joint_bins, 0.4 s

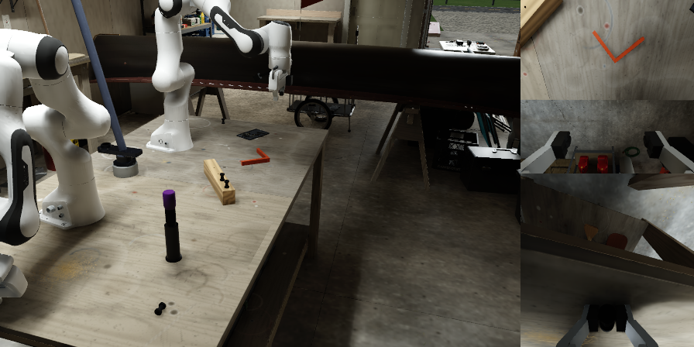R joints -64 29 -15 134 11 34 -194, 130 -809 775, -7 25 -97, -96 -29 0, 18. L joints 4 -4 4 127 0 58 8, 569 283 1072, 0 0 -100, 0 100 0, 80. Camera 1007 -1458 1511, -26 88 -40, 96 29 2

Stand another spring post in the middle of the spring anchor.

130 122 126 130 126 131 130 1 128 128 128 128 128 128 128 255
